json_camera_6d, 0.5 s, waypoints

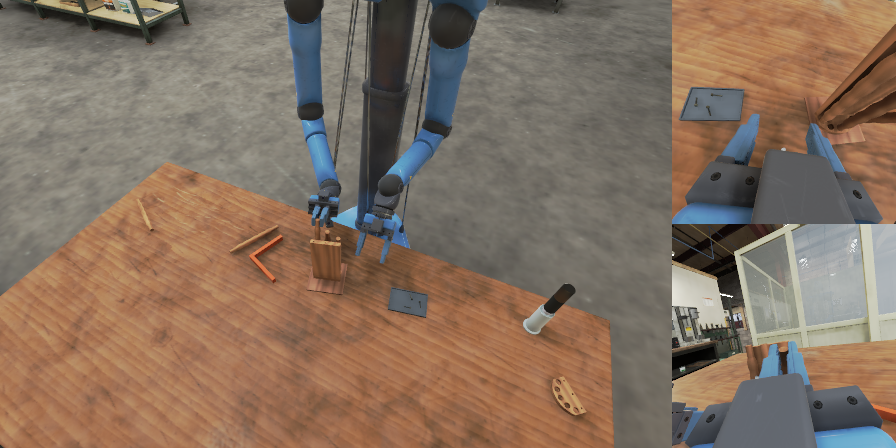R -54 -10 1034, -15 49 -86, -99 -12 11, 13. L 107 98 1070, -28 96 2, -92 -27 27, 68. Base. Camera 1724, -1 -65 -76
{"right": {"position": [-0.054, -0.010, 1.034], "rotation": [0.050, -0.861, -0.505, -0.987, -0.119, 0.107], "gripper": 0.013}, "left": {"position": [0.107, 0.098, 1.070], "rotation": [-0.268, -0.053, -0.962, -0.923, -0.271, 0.272], "gripper": 0.068}, "base": [0.000, 0.000, 0.000]}

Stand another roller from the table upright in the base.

{"right": {"position": [-0.055, 0.010, 1.008], "rotation": [0.040, -0.746, -0.664, -0.987, -0.134, 0.091], "gripper": 0.000}, "left": {"position": [0.107, 0.098, 1.070], "rotation": [-0.267, -0.053, -0.962, -0.924, -0.271, 0.271], "gripper": 0.068}, "base": [0.000, 0.000, 0.000]}
